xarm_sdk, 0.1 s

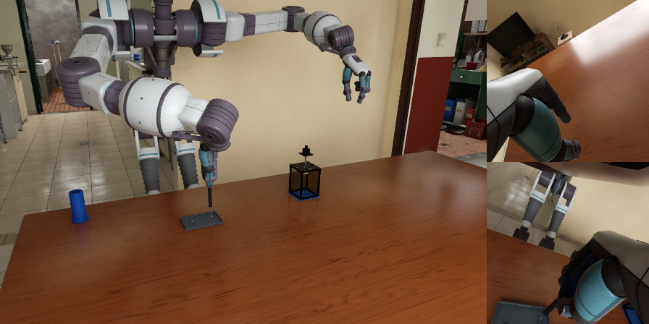R 673 -12 131, -16 2 -99, -94 31 16, 17, tips 21 38 153, 34 75 154, 10 74 155. L 477 648 294, 0 0 -100, -98 -18 0, 19, tips 21 -31 153, 23 -85 155, 8 -54 93. Base. Camera 1620 -302 522, -87 36 -33, 39 92 0
right.set_servo_cartesian([672.7, -12.5, 131.3, 170.8, -1.5, -108.2])
right.set_gripper_position(119)
right.move_thumb(21.4, 37.7, 152.8)
right.move_index(34.1, 75.4, 154.1)
right.move_middle(9.6, 74.2, 154.7)
left.set_servo_cartesian([476.5, 647.8, 294.4, -179.8, 0.1, -79.4])
left.set_gripper_position(133)
left.move_thumb(21.4, -30.7, 153.1)
left.move_index(22.7, -85.0, 155.1)
left.move_middle(8.3, -54.4, 92.8)
base.move(0.0, 0.0, 0.0)

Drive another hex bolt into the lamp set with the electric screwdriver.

right.set_servo_cartesian([672.2, -13.4, 132.3, 170.8, -1.5, -114.7])
right.set_gripper_position(13)
right.move_thumb(24.5, 58.6, 146.0)
right.move_index(31.5, 61.6, 149.1)
right.move_middle(8.6, 66.2, 150.8)
left.set_servo_cartesian([476.1, 647.9, 294.3, -179.8, 0.1, -79.4])
left.set_gripper_position(130)
left.move_thumb(21.5, -30.4, 153.2)
left.move_index(22.7, -84.8, 155.0)
left.move_middle(8.0, -54.5, 92.2)
base.move(0.0, 0.1, 0.0)
